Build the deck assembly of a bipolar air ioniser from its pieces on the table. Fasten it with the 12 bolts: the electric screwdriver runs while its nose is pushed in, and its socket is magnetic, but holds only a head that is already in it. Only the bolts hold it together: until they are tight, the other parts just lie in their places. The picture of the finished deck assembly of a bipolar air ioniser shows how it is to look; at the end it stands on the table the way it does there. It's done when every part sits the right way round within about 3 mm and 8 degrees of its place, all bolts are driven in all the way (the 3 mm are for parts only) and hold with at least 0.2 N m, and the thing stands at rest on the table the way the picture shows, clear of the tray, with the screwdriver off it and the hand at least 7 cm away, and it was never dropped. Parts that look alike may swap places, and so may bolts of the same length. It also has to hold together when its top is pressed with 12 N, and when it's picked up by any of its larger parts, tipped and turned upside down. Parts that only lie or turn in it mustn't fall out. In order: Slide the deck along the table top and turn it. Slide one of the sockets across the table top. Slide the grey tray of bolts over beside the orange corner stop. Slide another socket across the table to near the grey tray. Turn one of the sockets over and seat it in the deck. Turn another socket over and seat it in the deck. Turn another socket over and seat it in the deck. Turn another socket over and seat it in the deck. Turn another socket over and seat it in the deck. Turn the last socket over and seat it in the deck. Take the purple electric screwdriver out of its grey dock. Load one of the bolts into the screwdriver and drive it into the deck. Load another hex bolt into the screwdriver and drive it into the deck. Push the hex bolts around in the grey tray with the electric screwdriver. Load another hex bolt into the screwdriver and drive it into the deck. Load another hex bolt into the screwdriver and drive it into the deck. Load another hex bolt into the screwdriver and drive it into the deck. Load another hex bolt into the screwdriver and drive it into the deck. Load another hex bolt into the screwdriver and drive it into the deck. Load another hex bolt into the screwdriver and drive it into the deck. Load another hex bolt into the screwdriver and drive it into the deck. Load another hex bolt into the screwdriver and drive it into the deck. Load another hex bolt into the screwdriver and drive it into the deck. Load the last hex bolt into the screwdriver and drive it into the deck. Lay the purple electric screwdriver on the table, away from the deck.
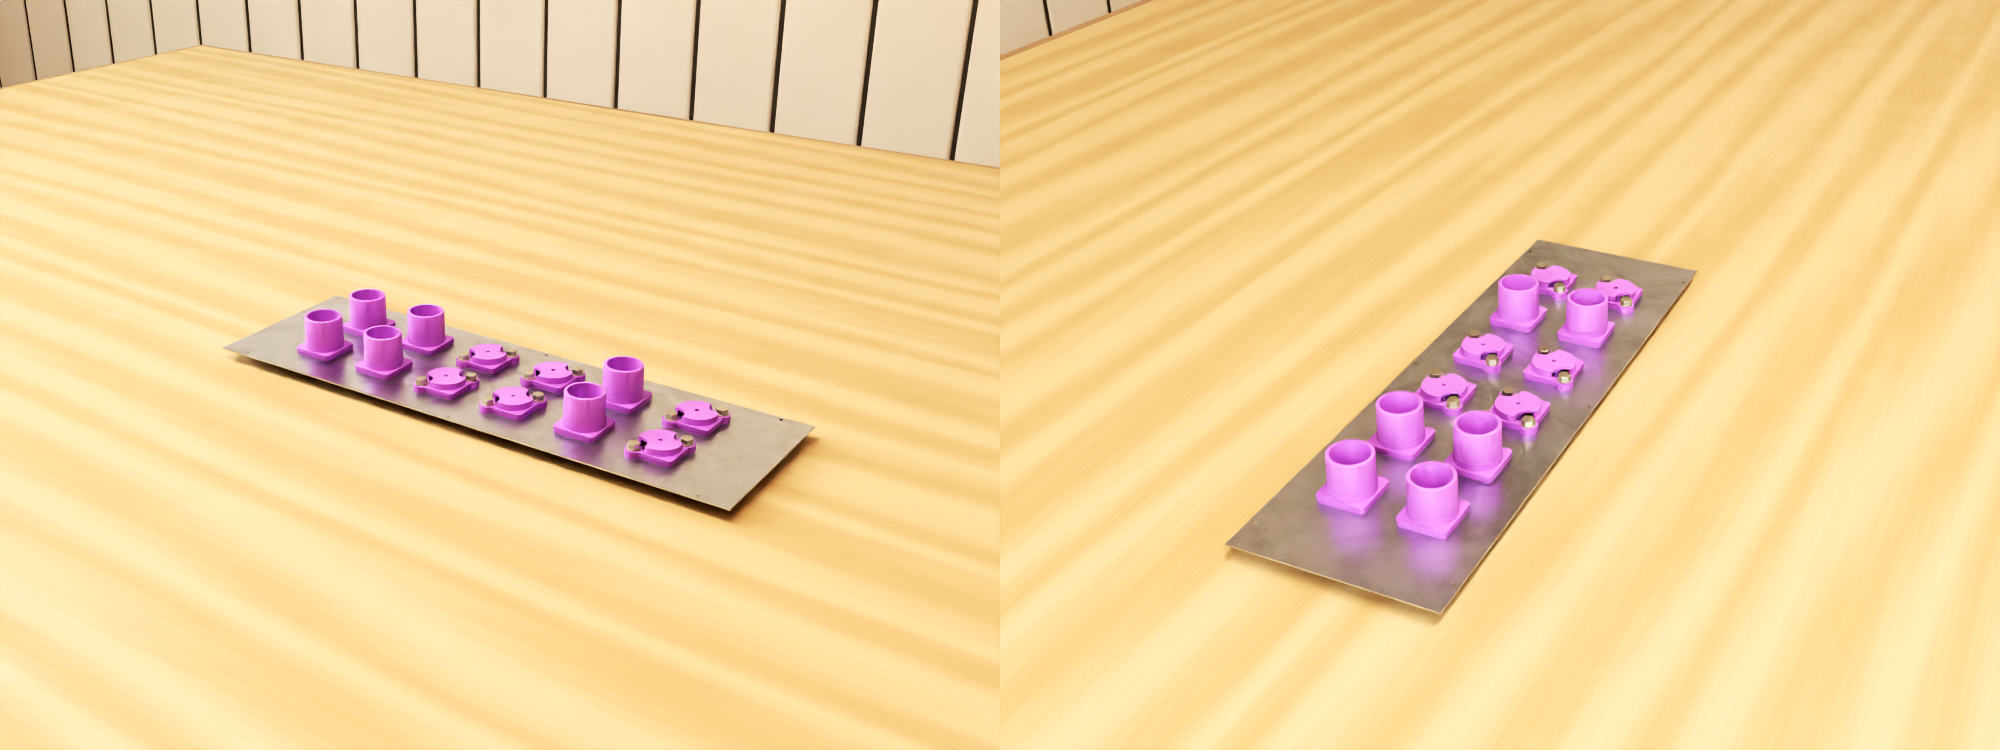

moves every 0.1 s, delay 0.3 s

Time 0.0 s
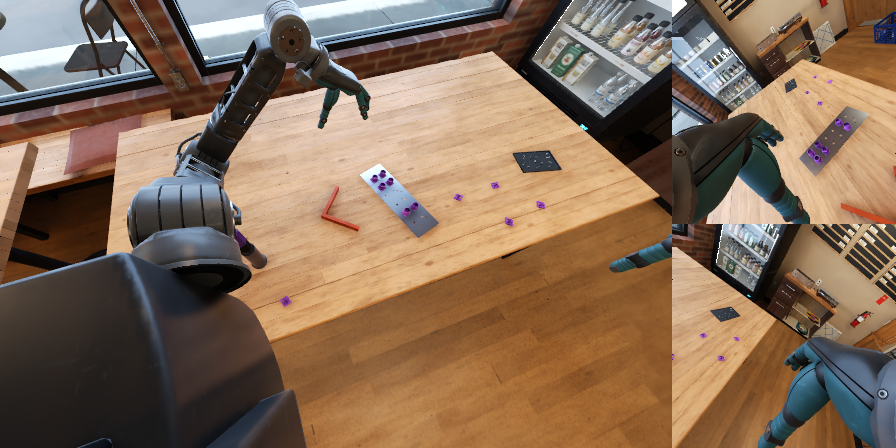C563 R610577278500600500595500532096t515488623i521606624m504606625r487607622e567545182 L504601376500600500405500468096t515512623i521394624m504394625r487393622e417611346 E571564

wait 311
R499501502501500501500
R496503505504500502500
R493505508507501505500e501503498
R490506512510501507500
R486507516513502510500e502504496
R482507520516502513500
R479507522518503516500e503507494
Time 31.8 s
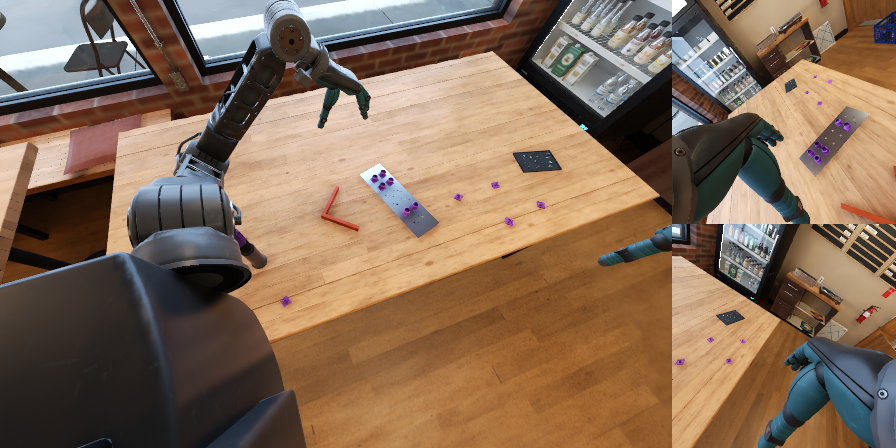C563 R607578282494599510595503531096t515488623i521606624m504606625r487607622e567546181 L504601376500600500405500468096t515512623i521394624m504394625r487393622e417611346 E571564

R475506524521505520500e503508493
R472501525523507524500e503510492
R470497525525508528500e504513491
R469491525526510532500e504514490
R470486523526512537500e504515490
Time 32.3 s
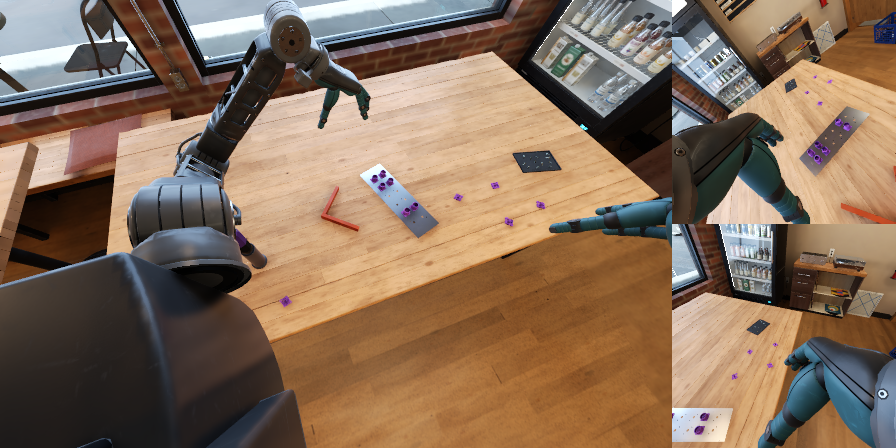C563 R593581296465582545593524528096t515488623i521606624m504606625r487607622e569551178 L504602376500600500405500468096t515512623i521394624m504394625r487393622e417611346 E571564

R473480519526513541500e504516489
R479475515526514546500e503517488
R487471510525515550500e502518488
R495470505523516554500e502519488 Le500500501
R504469500522516558500e502518487
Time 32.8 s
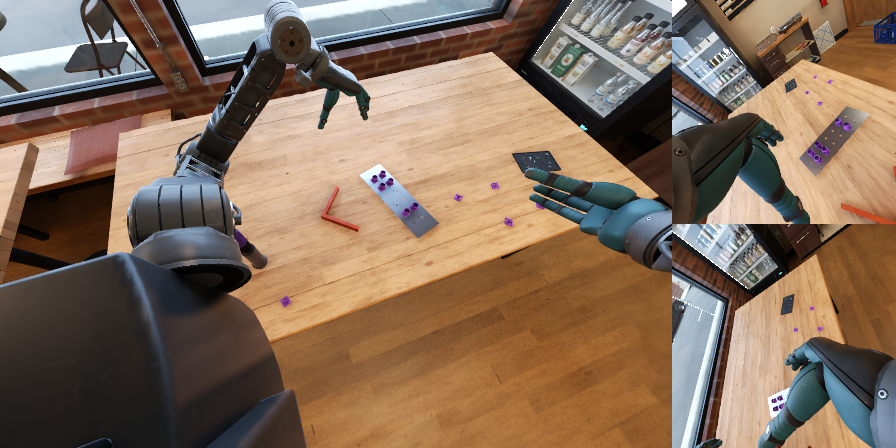C563 R577570309444515582565569532096t515488623i521606624m504606625r487607622e571559173 L504602376500600500405500468096t515512623i521394624m504394625r487393622e417612346 E571564

R514474494522516561500
R523483488521515563500
R530491483520514564500
R535500479520514565500
R538511476520515566500
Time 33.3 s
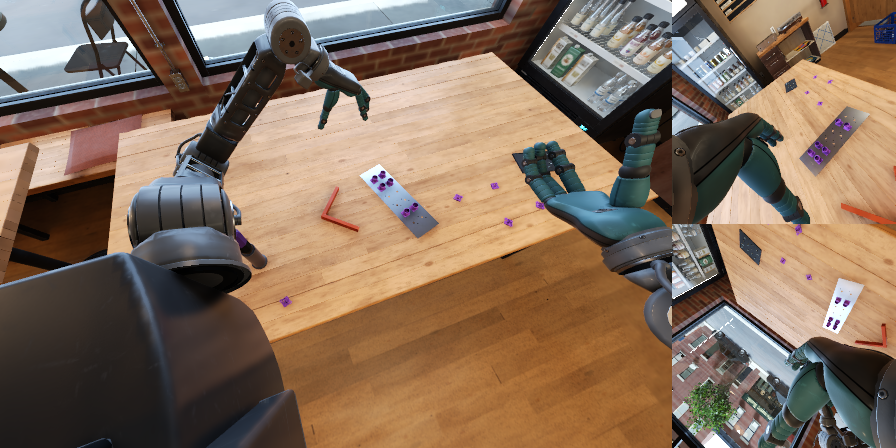C563 R584553307501442581487581558096t515488623i521606624m504606625r487607622e571569166 L504602376500600500405500468096t515512623i521394624m504394625r487393622e417611345 E571564

R538523473520515565500e498518487
R535534469520516563500e497518486
R530543467520517562500e496518486
R524549466520518559500e496516487
R516556465520519556500e496516487
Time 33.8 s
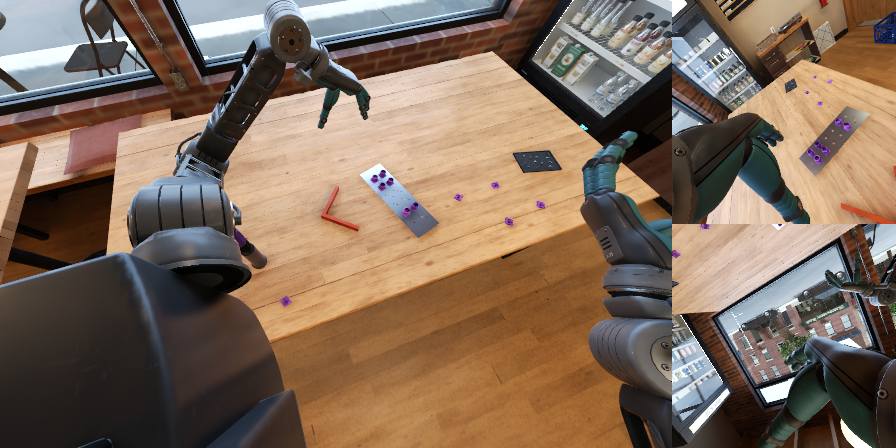C563 R607562292583473548451504587096t515488623i521606624m504606625r487607622e570578158 L504601376500600500405500468096t515512623i521394624m504394625r487393622e417611346 E571564

R508557464519521553500e495514488
R501558464516523549500e495512489
R494557465514524545500e495511490
R488555465512525541500e495511490
R483549465510525537500e495510490
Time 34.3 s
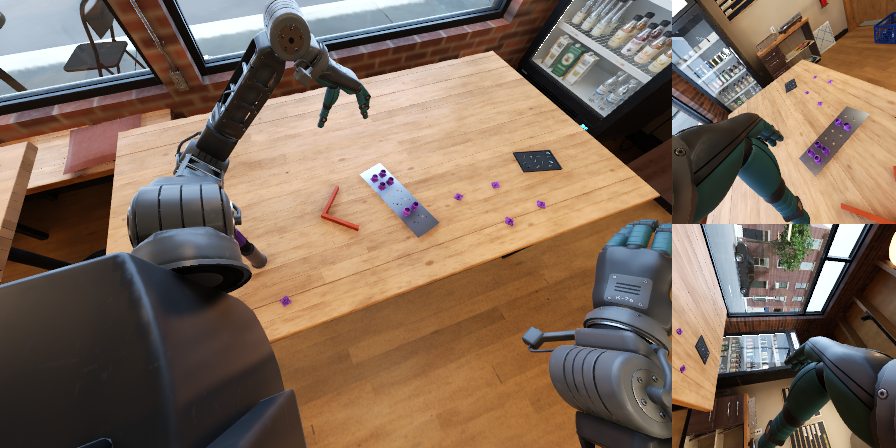C563 R614594272581555520515447584096t515488623i521606624m504606625r487607622e567586151 L504601377500600500405500468096t515512623i521394624m504394625r487393622e417610346 E571564

R480545466508524533500e495509491
R479539468505524529500
R478533471503522525500e496506494
R478529473502520521500
R480523475500518517500e497504494
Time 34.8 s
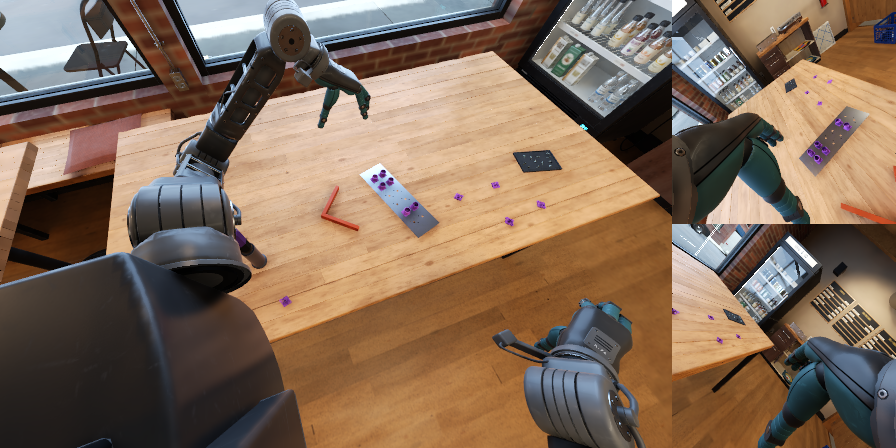C563 R601624251531595505583470548096t515488623i521606624m504606625r487607622e564592145 L504601376500600500405500468096t515512623i521394624m504394625r487393622e417611346 E571564

R481519479499515514500
R484514483499513511500e498502497
R487511487499510509500
R491508490499507506500
R495504494499504503500
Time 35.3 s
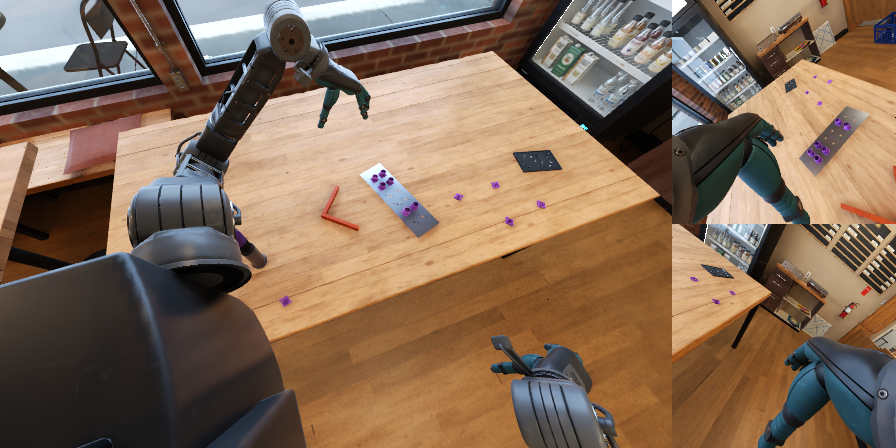C563 R591634240506600501597494522096t515488623i521606624m504606625r487607622e562594142 L504601377500600500405500468096t515512623i521394624m504394625r487393622e417611346 E571564

hold
hold
R500500500
hold
hold
hold
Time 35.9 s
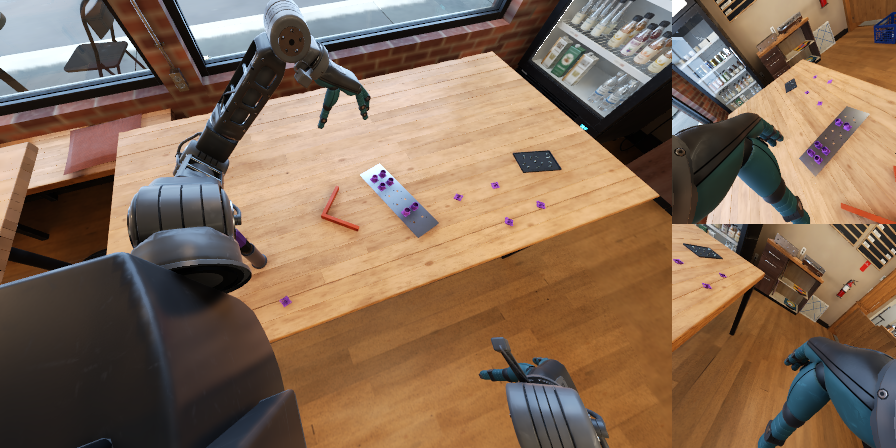C563 R588637237500600500599500515096t515488623i521606624m504606625r487607622e562595141 L504601376500600500405500468096t515512623i521394624m504394625r487393622e417611346 E571564

B500505500
B500516500
B500531500
B500544500
B499553500
B499559500
B500560500
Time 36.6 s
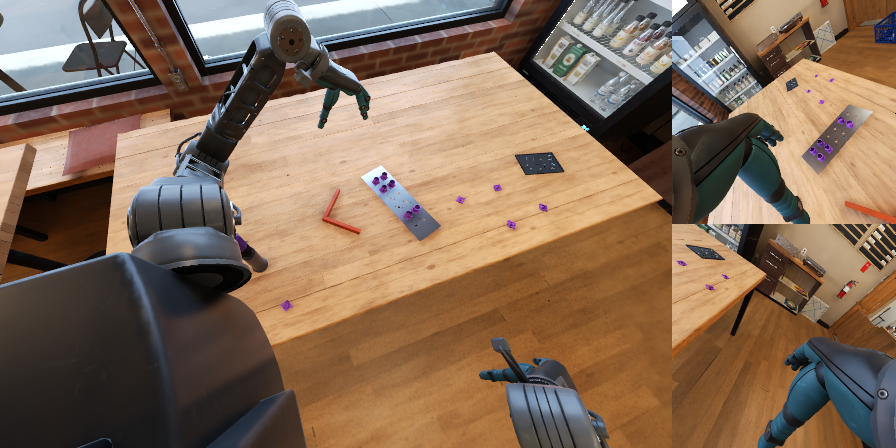C563 R592638241500600500599500516096t515488623i521606624m504606625r487607622e566596149 L506602380500600500406500467096t515512623i521394624m504394625r487393622e418612352 E571564

B500557500
B500550500
B500541500
B499528501
B500513501
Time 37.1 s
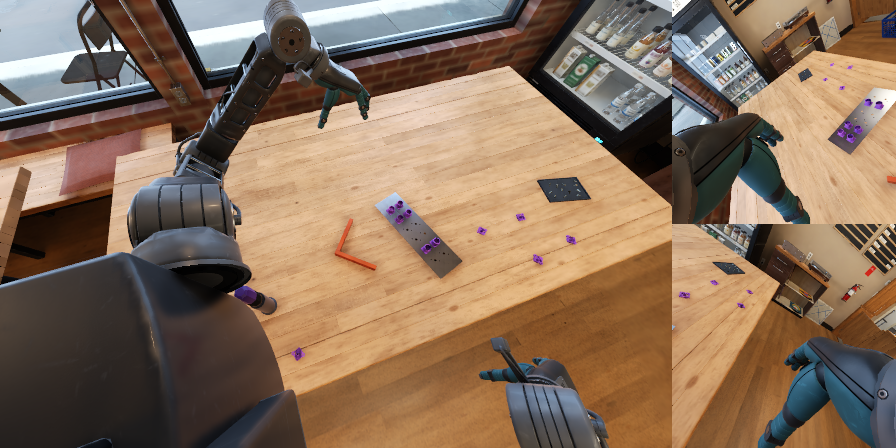C564 R590639240500600500599500515096t515488623i521606624m504606625r487607622e563598146 L505603380500600500405500468096t515512623i521394624m504394625r487393622e418613351 E571564

hold
hold
hold
hold
hold
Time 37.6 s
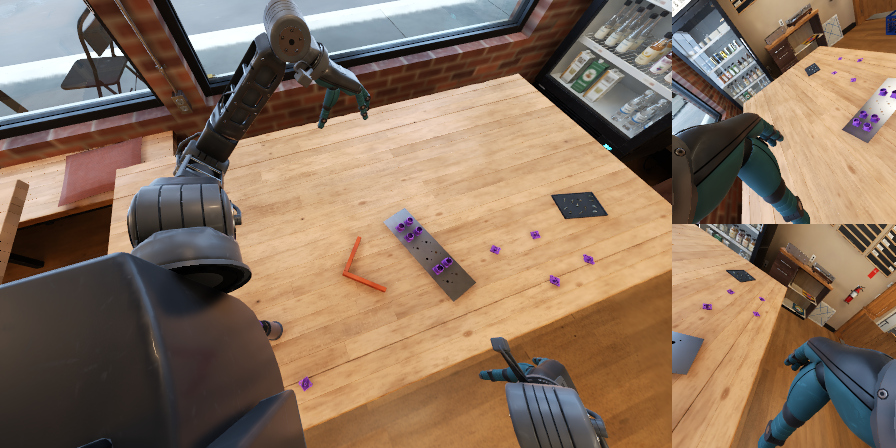C562 R591636237501600500599499515096t515488623i521606624m504606625r487607622e564595142 L507601378500600500405500469096t515512623i521394624m504394625r487393622e420610348 E571564

hold
hold
hold
hold
hold
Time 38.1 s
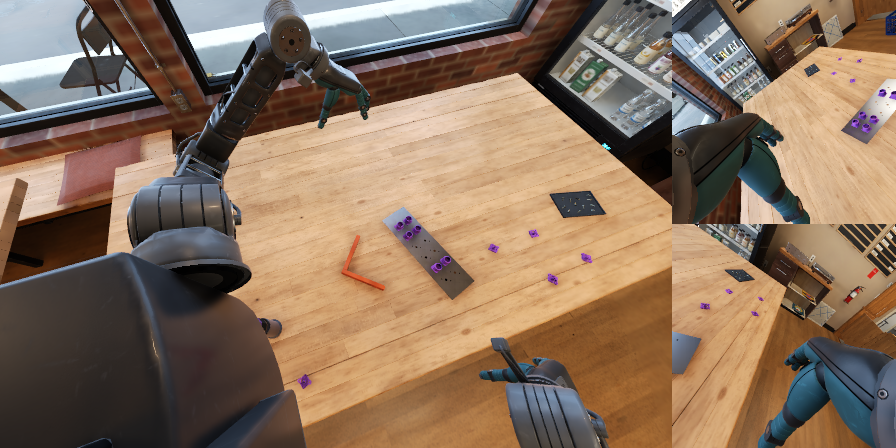C564 R590636236500600500599500516096t515488623i521606624m504606625r487607622e564594140 L504600375500600500405500467096t515512623i521394624m504394625r487393622e418610344 E571564

E498500
E484499
E457498
E424497
E393495
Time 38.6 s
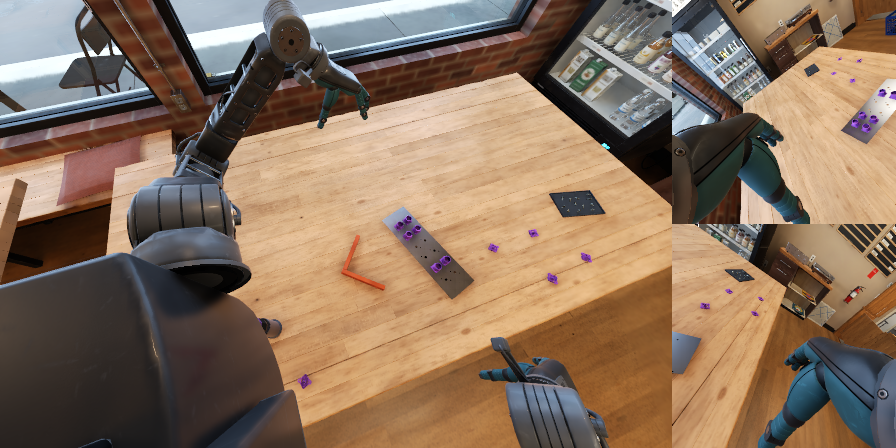C564 R590636236500600500599500516096t515488623i521606624m504606625r487607622e565594141 L504600375500600500406500467096t515512623i521394624m504394625r487393622e417610344 E570563

E370494
E358494
E359494
E373494
E399495
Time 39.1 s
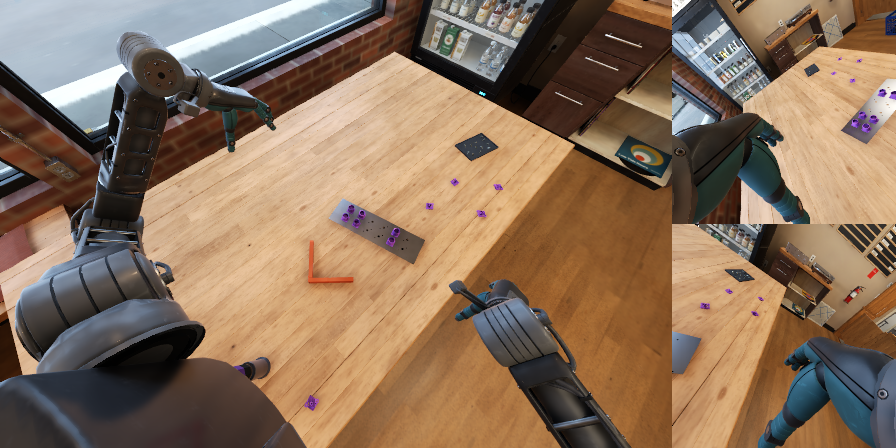C562 R582636271500600500584500555096t515488623i521606624m504606625r487607622e598594173 L448600364500600500427500432096t515512623i521394624m504394625r487393622e381610300 E538562

E433497
hold
hold
hold
hold
